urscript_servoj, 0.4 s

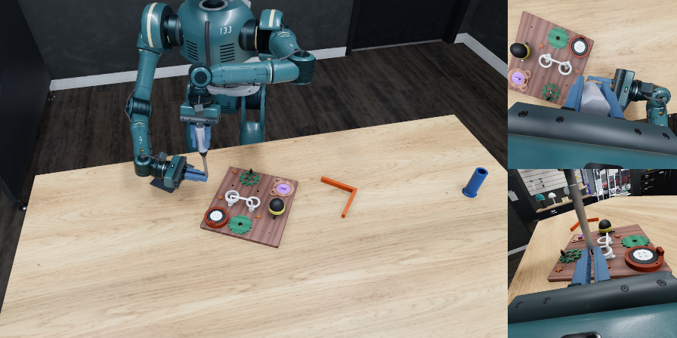R joints 36 10 -34 64 -71 66 -86, 519 51 96, 0 99 -11, 100 0 0, 7. L joints 100 23 -89 93 -99 87 -110, 529 60 255, 34 0 -94, 0 -100 0, 28. Torso joints 357. Base. Camera 1373 361 1044, -69 -11 -72, -15 99 -1
servoj([0.6235, 0.1774, -0.5926, 1.1177, -1.2316, 1.1458, -1.5069]) # right
rq_move(239) # right
servoj([1.7518, 0.4087, -1.5580, 1.6249, -1.7284, 1.5271, -1.9216]) # left
rq_move(191) # left
set_torso([0.357])
set_base([0.000, 0.000, 0.0000])

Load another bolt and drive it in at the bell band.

servoj([0.6191, 0.1906, -0.5851, 1.1245, -1.2216, 1.1552, -1.5099]) # right
rq_move(236) # right
servoj([1.7539, 0.4061, -1.5542, 1.6214, -1.7218, 1.5305, -1.9227]) # left
rq_move(254) # left
